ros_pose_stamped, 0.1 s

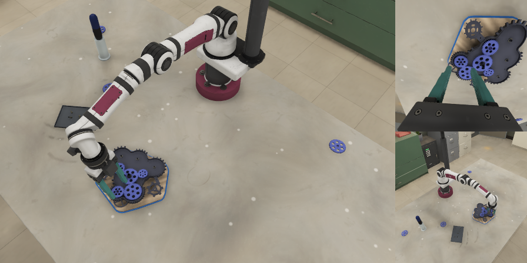R 556 92 72, -6 22 -97, -97 -23 1, 48. Camera 731 574 1024, -42 -39 -82, -68 73 0
pose: {position: {x: 0.5563, y: 0.0920, z: 0.0722}, orientation: {x: -0.777, y: 0.618, z: 0.094, w: 0.069}}
gripper: {position: 0.0477}

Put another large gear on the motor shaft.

pose: {position: {x: 0.5363, y: 0.1215, z: 0.0838}, orientation: {x: -0.805, y: 0.584, z: 0.091, w: 0.059}}
